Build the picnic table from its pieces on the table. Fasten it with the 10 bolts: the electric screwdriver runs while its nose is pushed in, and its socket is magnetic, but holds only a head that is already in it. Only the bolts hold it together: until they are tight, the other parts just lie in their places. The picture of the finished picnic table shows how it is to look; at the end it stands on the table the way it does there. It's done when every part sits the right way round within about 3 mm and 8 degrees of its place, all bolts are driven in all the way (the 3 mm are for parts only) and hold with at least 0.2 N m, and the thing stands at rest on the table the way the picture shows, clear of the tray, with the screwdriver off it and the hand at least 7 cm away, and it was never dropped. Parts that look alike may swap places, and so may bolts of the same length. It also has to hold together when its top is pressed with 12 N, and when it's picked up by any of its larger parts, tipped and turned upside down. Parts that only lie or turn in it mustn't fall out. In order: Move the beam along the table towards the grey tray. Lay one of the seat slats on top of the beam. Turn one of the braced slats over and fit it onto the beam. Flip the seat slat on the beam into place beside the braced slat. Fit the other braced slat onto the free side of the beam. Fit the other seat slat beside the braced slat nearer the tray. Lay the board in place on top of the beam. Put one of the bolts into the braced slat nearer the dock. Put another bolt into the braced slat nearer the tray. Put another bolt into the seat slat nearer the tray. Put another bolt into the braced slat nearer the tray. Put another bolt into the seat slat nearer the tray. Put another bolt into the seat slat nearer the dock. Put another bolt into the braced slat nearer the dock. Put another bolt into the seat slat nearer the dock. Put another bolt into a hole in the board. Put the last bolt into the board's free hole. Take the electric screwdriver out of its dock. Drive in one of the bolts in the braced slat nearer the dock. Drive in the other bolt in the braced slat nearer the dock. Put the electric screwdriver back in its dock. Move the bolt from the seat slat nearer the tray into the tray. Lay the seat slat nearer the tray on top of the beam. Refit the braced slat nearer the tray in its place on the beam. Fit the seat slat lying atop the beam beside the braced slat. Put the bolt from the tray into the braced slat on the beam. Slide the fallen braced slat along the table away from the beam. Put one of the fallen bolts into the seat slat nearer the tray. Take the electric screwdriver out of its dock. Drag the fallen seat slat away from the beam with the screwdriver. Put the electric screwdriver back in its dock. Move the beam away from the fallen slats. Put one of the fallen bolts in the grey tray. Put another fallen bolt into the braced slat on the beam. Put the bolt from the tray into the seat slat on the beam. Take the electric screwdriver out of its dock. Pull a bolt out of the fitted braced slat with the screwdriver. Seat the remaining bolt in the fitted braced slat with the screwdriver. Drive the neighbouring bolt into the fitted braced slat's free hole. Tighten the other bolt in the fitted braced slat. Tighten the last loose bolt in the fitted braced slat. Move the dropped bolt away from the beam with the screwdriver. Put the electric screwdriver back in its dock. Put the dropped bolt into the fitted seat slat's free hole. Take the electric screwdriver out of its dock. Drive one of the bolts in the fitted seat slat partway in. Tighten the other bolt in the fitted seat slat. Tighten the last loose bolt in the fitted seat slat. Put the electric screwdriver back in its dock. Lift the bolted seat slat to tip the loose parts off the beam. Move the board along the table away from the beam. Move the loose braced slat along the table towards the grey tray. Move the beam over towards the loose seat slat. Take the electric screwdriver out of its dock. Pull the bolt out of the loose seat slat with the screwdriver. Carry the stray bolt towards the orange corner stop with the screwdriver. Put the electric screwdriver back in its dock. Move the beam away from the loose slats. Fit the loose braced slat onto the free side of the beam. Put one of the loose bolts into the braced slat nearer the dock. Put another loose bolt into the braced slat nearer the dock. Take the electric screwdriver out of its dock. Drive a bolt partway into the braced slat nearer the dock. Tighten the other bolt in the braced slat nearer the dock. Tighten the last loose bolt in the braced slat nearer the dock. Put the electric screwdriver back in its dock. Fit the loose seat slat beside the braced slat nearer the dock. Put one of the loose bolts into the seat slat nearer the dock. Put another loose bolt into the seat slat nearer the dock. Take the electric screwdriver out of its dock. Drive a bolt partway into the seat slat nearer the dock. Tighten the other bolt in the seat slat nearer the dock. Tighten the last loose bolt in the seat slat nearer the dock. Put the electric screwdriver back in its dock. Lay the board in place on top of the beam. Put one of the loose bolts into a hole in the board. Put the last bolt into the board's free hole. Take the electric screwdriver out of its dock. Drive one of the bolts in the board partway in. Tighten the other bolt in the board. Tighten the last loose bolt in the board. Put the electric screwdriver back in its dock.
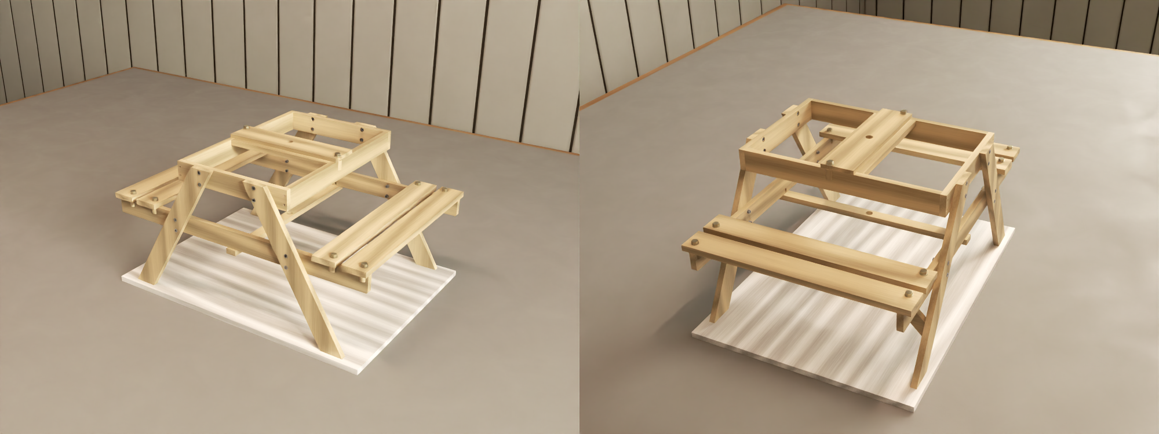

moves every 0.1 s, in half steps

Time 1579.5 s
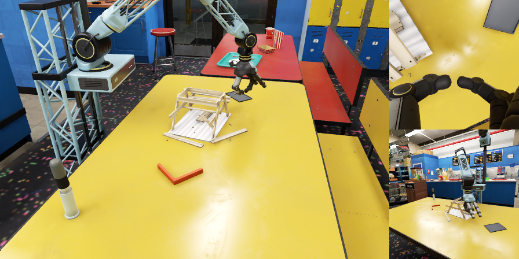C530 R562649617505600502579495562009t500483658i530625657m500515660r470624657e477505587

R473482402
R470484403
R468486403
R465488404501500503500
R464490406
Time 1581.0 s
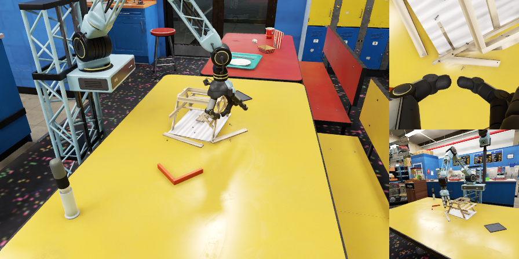C530 R526648547503600502579496561009t500483658i530625657m500515660r470624657e447492549

R459544449
R475562471
R487574486
R496572495
R498558499500500500500
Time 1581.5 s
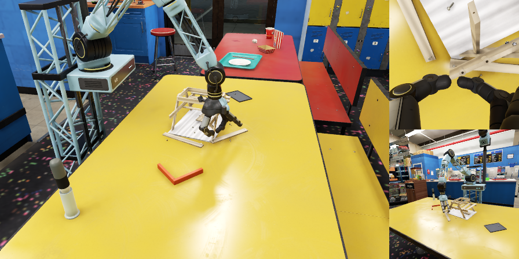C530 R520666540503600502579496561009t500483658i530625657m500515660r470624657e452500542

R497536501
R499518502
R499506502
hold
hold
hold
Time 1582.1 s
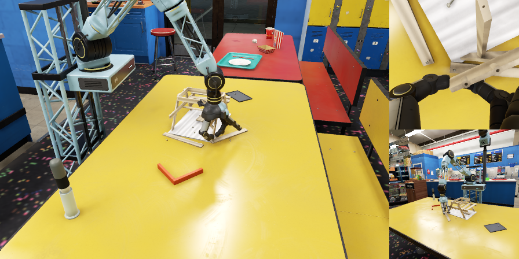C530 R519669540503600502579496561009t500483658i530625657m500515660r470624657e455503542

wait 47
R500496500t500498499m500502500
R500486500t500494499m500506500
R500470500t500491500m500509500
R500448500t500489500m500511500
R500430504t500489501m500510500
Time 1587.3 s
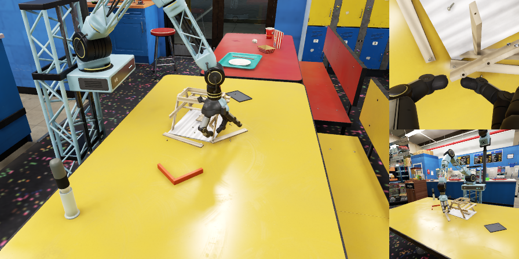C530 R519663540503600502579496561025t500475658i530625657m500524660r470624657e451499543

R498418517t500492500e455454517
R497414528t500495501
R496416541t500498500
R494422554
R492430562
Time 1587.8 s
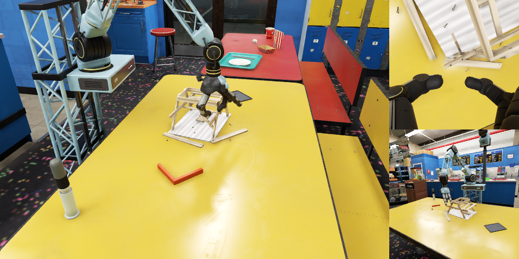C530 R518641549504600502579496561039t500467658i530625657m500530660r470624657e439485552

R494432567
R491434572
R490434574
R491436572
R493440573
